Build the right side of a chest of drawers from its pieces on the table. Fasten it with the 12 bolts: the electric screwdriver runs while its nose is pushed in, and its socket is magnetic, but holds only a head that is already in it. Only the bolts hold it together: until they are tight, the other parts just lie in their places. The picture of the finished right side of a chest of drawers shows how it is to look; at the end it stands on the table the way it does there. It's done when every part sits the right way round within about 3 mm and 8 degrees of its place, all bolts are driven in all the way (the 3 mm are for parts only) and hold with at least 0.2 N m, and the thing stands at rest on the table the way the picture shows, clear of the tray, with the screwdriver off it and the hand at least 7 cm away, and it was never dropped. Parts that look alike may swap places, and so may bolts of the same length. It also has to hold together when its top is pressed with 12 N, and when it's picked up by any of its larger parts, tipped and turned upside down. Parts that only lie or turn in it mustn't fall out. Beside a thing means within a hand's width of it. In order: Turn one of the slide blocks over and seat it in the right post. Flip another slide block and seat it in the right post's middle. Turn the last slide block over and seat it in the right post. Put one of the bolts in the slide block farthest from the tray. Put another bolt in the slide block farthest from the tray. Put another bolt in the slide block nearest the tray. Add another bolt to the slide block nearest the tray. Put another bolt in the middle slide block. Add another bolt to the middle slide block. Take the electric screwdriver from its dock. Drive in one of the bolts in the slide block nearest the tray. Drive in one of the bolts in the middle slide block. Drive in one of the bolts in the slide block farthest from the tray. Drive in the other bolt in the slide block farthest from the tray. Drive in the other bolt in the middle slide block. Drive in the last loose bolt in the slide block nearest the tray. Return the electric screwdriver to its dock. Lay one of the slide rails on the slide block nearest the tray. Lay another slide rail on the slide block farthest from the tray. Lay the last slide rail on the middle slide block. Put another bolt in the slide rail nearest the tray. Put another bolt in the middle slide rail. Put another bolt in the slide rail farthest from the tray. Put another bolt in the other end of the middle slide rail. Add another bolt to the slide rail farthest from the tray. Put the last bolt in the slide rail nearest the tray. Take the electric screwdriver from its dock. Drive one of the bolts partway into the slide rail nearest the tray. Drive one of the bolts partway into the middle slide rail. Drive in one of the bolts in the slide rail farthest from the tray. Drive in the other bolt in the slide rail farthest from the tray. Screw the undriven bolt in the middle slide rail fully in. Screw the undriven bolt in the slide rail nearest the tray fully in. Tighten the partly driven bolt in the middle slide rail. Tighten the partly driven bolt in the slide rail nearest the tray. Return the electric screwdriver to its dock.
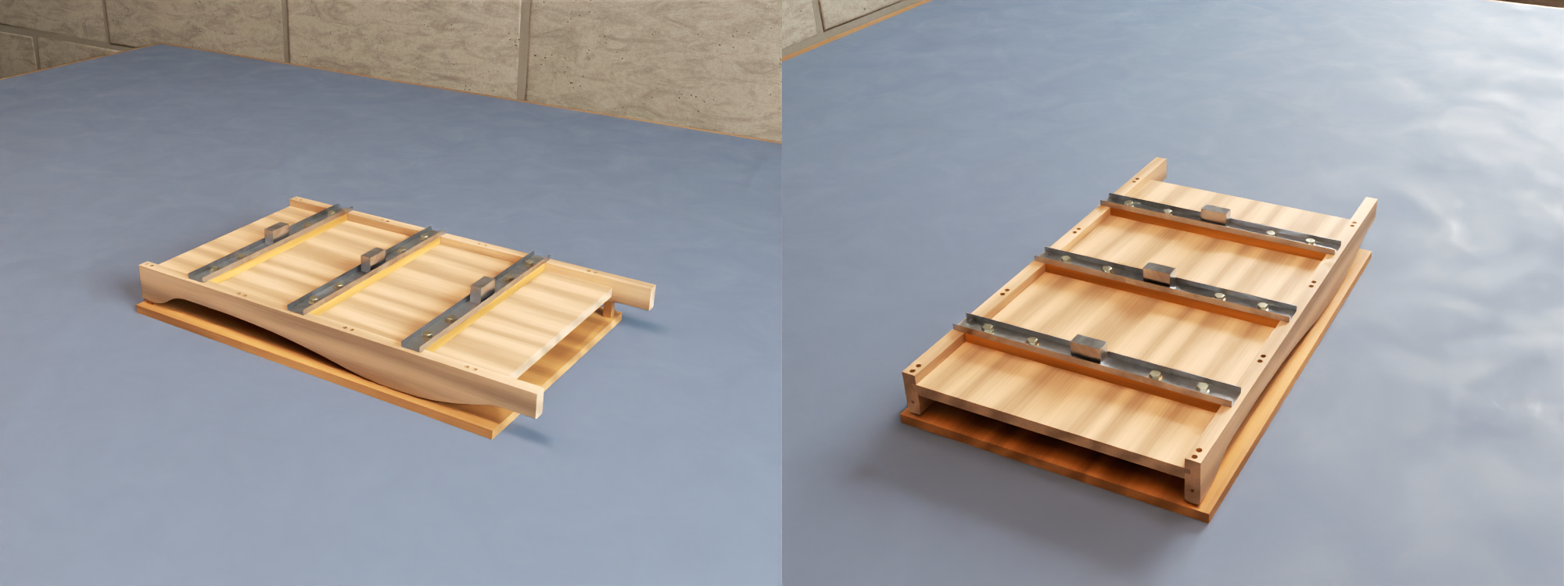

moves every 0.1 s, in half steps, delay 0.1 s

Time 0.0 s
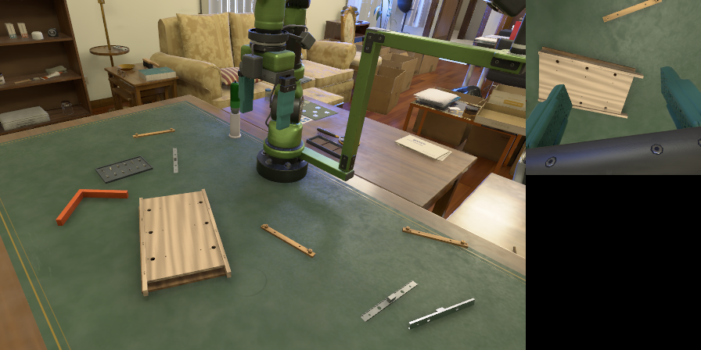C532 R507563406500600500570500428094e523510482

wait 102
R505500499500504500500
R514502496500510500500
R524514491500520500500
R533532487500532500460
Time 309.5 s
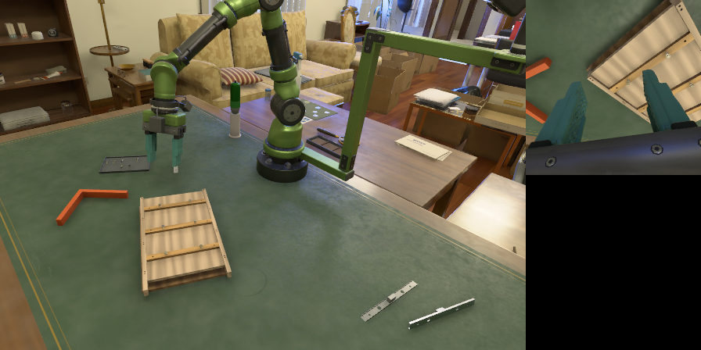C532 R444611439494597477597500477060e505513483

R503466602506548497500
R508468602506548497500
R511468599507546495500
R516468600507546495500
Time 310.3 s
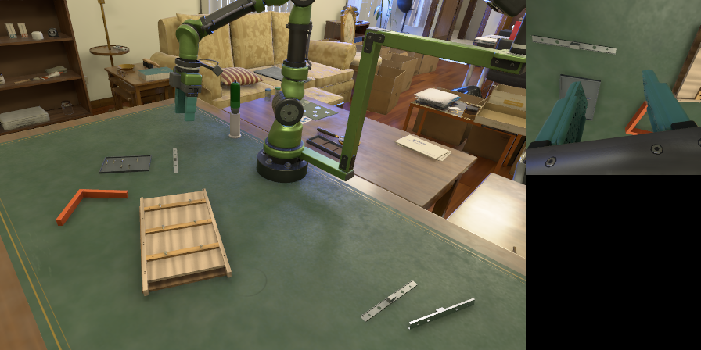C532 R449596483488599491557499418060e527510491

R535472599506548494500
R537472598502548492500
R541472596502548492500
R545474594502548492500
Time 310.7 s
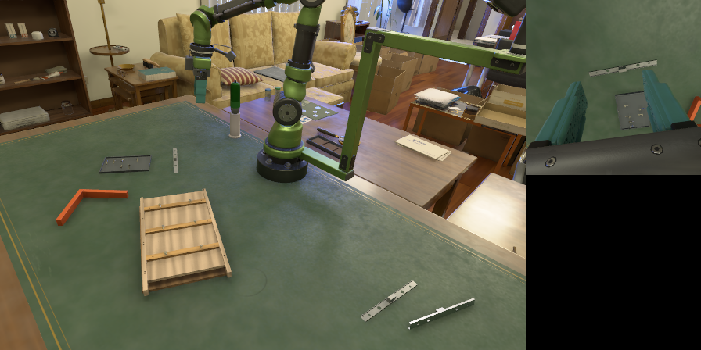C532 R456590505491600497525499403060e534510491

R549474591501548494500
R551478590501548494500e510502503
R553480587500548493500
R555484584500544493500e501500510
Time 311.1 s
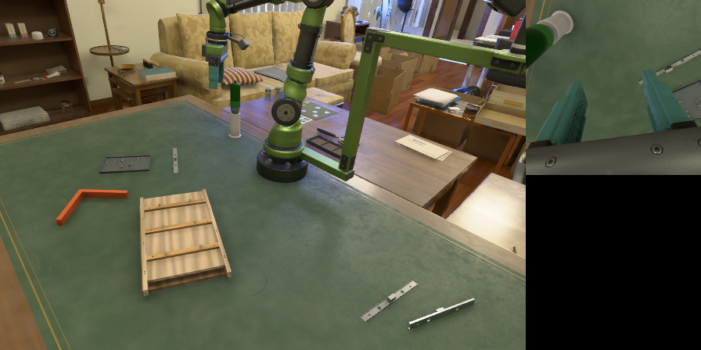C532 R469584528496600500483499401060e538511491

R557490580500538493500
R547494562500528496500
R533498543501516498500e499500506
R518500525501506498500
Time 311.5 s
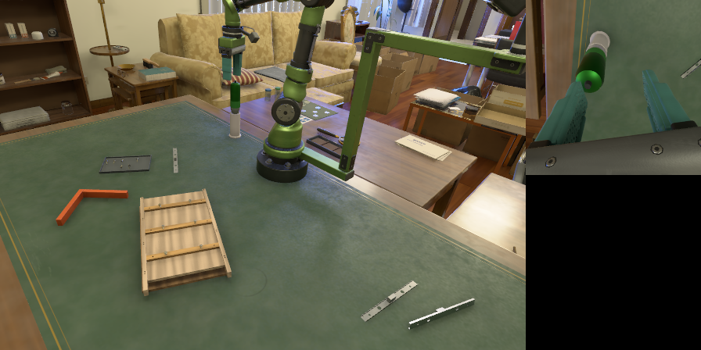C532 R480582543499600500458499409060e537511492

hold
hold
hold
hold
hold
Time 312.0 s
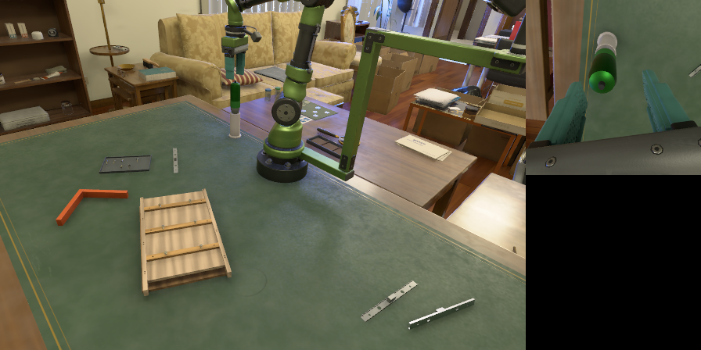C532 R481582545500600500457500410060e537511493

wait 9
R501506503
R500516507
R502534513
R501552519
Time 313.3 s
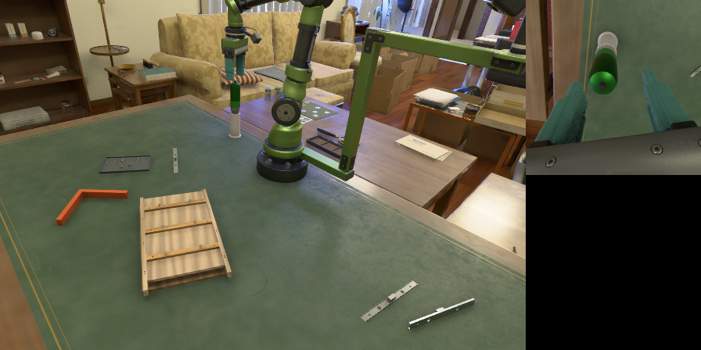C532 R481583545500600500457500410060e536511493

R502564517
R500570512
R500564507
R501554503
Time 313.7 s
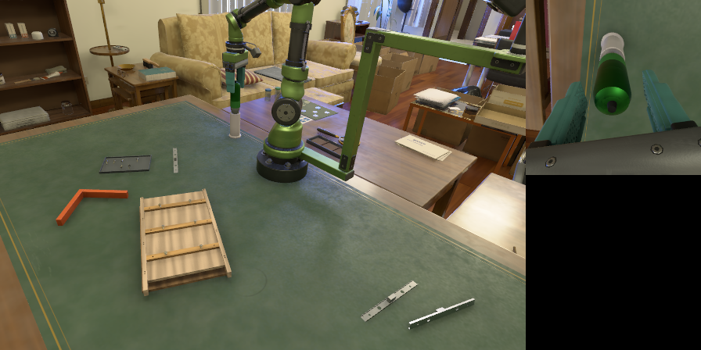C532 R481597549500600500457500410060e528510494

R500538500
R500522500
R500508500
R500502500
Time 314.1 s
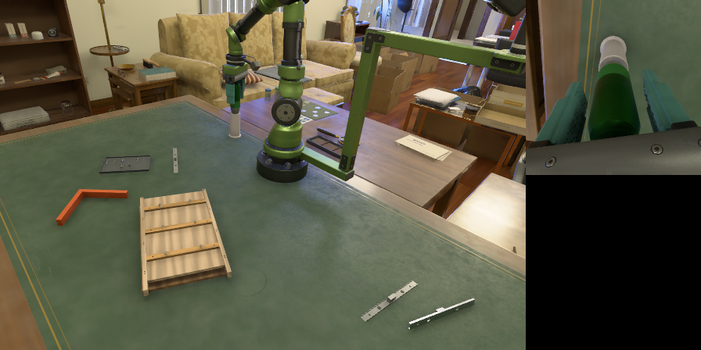C532 R481606549500600500457500410060e522510495

R500500500500500500460
R500500500500500500460
R500500500500500500460
hold
R500500500500500500460
